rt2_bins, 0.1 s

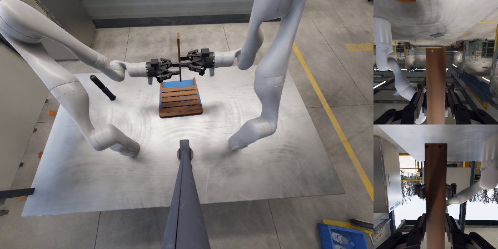R 421 -22 330, 0 100 0, -100 0 0, 34. L 421 26 285, -1 -100 1, 100 -1 0, 47. Camera -104 -3 800, 36 -2 -93, -6 -100 0

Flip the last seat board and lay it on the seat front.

0 128 128 128 128 128 128 185 128 128 128 128 128 128 185
